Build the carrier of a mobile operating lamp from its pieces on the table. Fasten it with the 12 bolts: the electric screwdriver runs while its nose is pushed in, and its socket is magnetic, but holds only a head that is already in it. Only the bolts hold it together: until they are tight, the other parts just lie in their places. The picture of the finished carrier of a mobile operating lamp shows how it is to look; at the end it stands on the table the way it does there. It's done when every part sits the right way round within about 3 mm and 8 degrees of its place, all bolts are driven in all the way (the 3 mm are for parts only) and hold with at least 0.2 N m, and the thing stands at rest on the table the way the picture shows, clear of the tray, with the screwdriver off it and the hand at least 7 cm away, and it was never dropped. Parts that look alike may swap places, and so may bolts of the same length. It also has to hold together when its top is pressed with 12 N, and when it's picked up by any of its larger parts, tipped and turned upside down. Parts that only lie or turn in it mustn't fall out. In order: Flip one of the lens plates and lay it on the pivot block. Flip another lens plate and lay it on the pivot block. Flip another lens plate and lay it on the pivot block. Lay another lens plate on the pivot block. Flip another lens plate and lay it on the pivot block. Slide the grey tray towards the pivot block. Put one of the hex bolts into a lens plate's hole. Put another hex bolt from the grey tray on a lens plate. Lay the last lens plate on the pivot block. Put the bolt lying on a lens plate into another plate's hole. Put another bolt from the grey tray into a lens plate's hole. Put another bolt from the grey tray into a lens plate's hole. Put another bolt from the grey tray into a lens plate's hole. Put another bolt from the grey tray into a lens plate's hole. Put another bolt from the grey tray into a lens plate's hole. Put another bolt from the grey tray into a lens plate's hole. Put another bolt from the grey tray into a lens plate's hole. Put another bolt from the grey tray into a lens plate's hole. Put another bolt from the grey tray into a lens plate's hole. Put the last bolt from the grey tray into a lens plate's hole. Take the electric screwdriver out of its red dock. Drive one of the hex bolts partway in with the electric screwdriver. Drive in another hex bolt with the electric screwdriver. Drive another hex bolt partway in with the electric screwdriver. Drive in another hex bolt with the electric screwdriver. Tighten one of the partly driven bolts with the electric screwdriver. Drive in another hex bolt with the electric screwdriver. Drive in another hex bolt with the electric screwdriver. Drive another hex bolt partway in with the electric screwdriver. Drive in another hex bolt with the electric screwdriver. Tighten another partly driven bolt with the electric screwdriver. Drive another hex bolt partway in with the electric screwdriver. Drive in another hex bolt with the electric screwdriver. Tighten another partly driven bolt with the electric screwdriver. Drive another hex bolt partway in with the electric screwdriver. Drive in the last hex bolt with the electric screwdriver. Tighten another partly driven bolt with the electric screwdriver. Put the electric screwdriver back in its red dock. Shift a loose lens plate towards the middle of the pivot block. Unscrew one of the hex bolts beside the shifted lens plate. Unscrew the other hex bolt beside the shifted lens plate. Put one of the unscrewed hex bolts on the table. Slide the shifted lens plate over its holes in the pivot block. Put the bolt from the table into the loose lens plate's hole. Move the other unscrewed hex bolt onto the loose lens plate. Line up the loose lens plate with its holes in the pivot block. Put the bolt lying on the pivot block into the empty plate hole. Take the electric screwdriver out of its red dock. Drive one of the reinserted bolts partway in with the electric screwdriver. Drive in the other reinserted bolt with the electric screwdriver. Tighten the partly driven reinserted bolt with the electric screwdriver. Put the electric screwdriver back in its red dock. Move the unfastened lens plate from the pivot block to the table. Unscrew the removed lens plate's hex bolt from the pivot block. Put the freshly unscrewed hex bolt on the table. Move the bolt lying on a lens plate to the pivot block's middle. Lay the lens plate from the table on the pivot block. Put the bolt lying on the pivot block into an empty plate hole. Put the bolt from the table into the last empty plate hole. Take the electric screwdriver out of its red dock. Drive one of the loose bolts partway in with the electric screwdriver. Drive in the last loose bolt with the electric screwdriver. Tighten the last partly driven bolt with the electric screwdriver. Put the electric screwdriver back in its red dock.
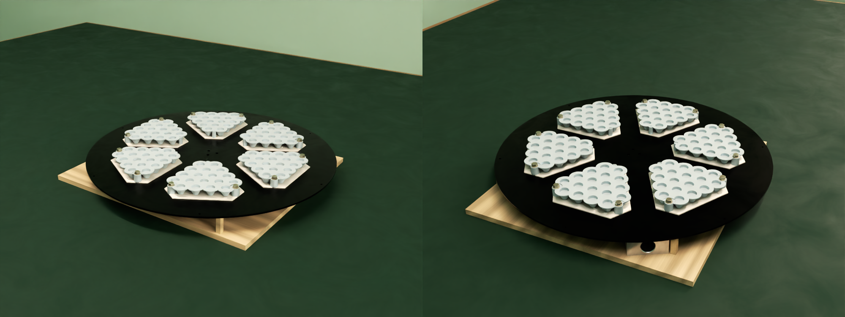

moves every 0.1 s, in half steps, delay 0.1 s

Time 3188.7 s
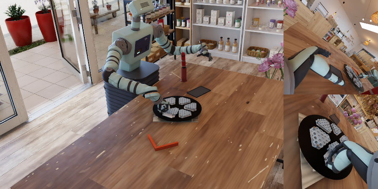C529 R516744627499600499576501564000t515535589i516545592m506538553e442686647 L608717768439503421421490561081t513510603i518412605m504410606e551729853

R496498501
hold
R497498500t500502499
Ri500496498
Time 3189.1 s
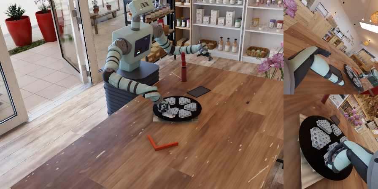C529 R516744628499600500583501555000t515535589i517544591m506538553e438685647 L607717768439503421421490561081t513510603i518412605m504410606e551729853

hold
hold
hold
hold
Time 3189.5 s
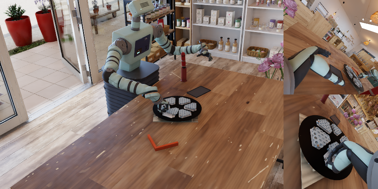C529 R516744627499600500584501555000t515535589i516543591m506538553e438685647 L608717768439503421421490561081t513510603i518412605m504410606e551729853

hold
hold
hold
hold
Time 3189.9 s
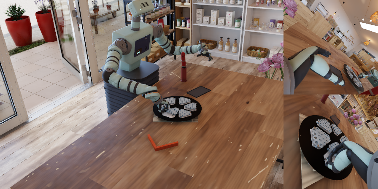C529 R516744627498600500584502555000t515535589i516543591m506538553e438685647 L607717768439503421421490561081t513510603i518412605m504410606e552729853

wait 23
Rt500500499i500499499m500500502
Rt500495501i499505500m500499506
Rt500492502i499509501m499500507
Ri499509501m499499506
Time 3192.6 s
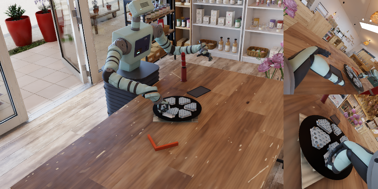C529 R516744627498600499584502555000t515531590i516547591m506537558e438685647 L607717768439503421421490561081t513510603i518412605m504410606e552729853

Rt500495501m500500504
Rm500499503
Rm500500502
hold
hold
